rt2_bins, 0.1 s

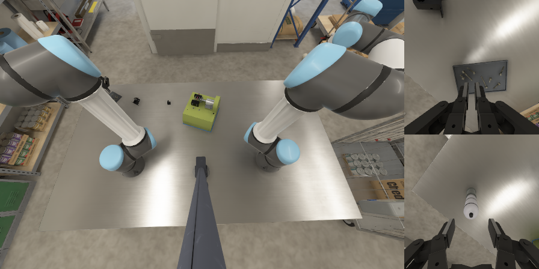R 507 -640 279, 0 0 -100, -70 71 0, 57. L 551 630 109, 0 0 -100, -78 62 0, 10. Camera -102 -2 840, 39 -1 -92, -3 -100 0

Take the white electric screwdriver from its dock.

0 128 128 128 128 128 128 86 131 140 126 128 128 133 225
